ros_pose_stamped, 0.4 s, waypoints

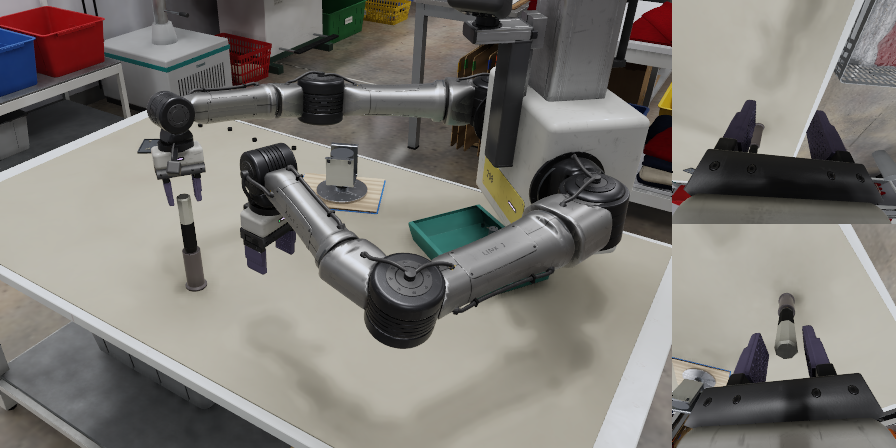R 714 -126 239, -2 12 -99, 98 20 0, 44. L 551 109 237, 3 -3 -100, 71 71 0, 64. Base. Camera 571 1064 899, -12 -84 -53, -99 14 -1
right_pose: {position: {x: 0.7138, y: -0.1260, z: 0.2388}, orientation: {x: -0.629, y: -0.775, z: -0.040, w: 0.047}}
right_gripper: {position: 0.0441}
left_pose: {position: {x: 0.5508, y: 0.1092, z: 0.2369}, orientation: {x: 0.382, y: 0.924, z: -0.010, w: 0.021}}
left_gripper: {position: 0.0639}
base: {forward: 0.0000, left: 0.0000, turn_left: 0.000}

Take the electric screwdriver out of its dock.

right_pose: {position: {x: 0.7134, y: -0.1270, z: 0.1833}, orientation: {x: -0.632, y: -0.772, z: -0.042, w: 0.047}}
right_gripper: {position: 0.0381}
left_pose: {position: {x: 0.5504, y: 0.1093, z: 0.2371}, orientation: {x: 0.382, y: 0.924, z: -0.010, w: 0.021}}
base: {forward: -0.0001, left: -0.0001, turn_left: 0.000}
